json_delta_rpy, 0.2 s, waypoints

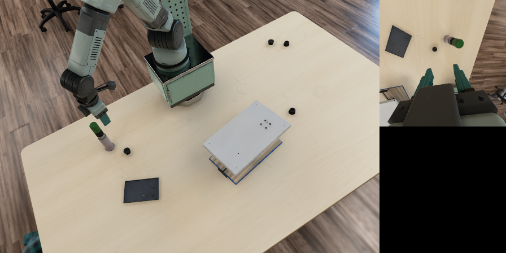R 156 -405 292, -16 -2 -99, -95 -27 16, 52. Camera 894 -322 1084, -53 18 -83, 49 86 -13

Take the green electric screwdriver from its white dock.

{"arm": {"position": {"x": -37.9, "y": -26.5, "z": -18.7}, "rotation": {"roll": 1.2, "pitch": -4.9, "yaw": 0.7}}}
